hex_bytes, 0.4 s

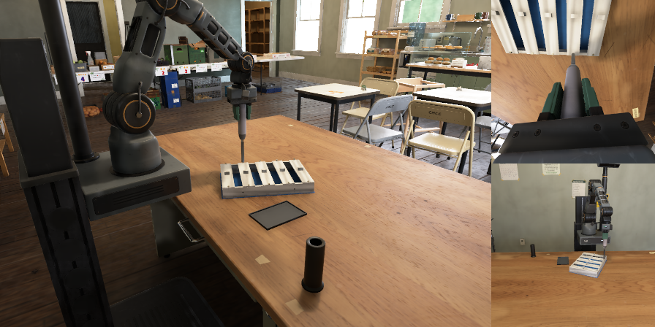R -18 284 1154, 0 100 1, -95 0 -32, 30. Base. Camera 514, -1 38 93, 100 2 0

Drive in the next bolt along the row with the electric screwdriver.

7FF800809800800800FC9800800800
